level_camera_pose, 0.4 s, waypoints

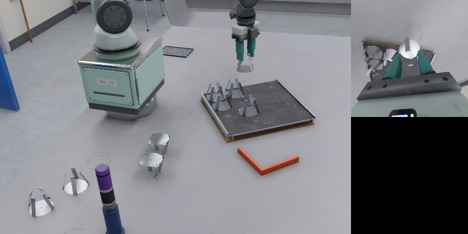R 213 667 1489, 0 100 0, 82 0 58, 43. Camera 812, -4 52 85, 100 7 0
R553667622500600500582500558043

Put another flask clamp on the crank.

R553663592500600500599500512033
